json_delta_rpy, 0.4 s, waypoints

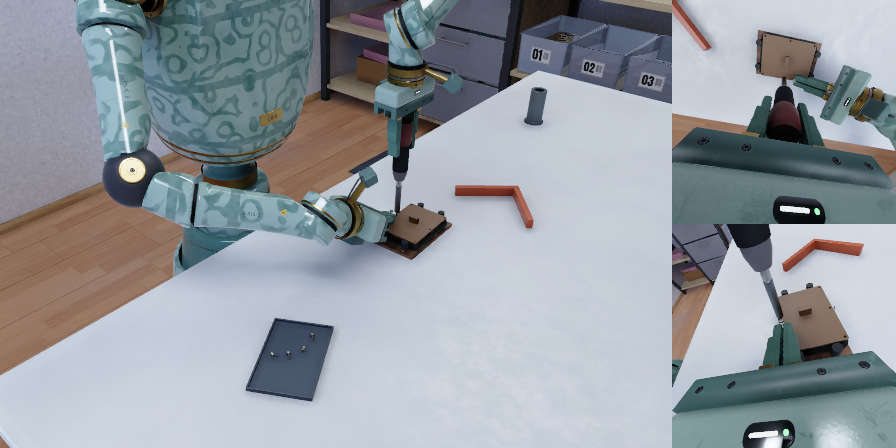R 433 22 800, -1 90 -43, 100 1 0, 2. L 430 59 936, 0 0 -100, 0 -100 0, 34. Base. Camera 1022 -780 1446, -55 62 -55, 75 67 0

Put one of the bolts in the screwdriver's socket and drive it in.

{"right": {"position": {"x": -0.2, "y": -0.3, "z": -1.3}, "rotation": {"roll": -0.2, "pitch": 0.0, "yaw": 0.0}, "grip": 0.00}, "left": {"position": {"x": -2.0, "y": -0.4, "z": -1.0}, "rotation": {"roll": 0.1, "pitch": 0.1, "yaw": 0.0}, "grip": 0.22}, "base": {"forward": 0.0, "left": -0.1, "turn_left": 0.0}}
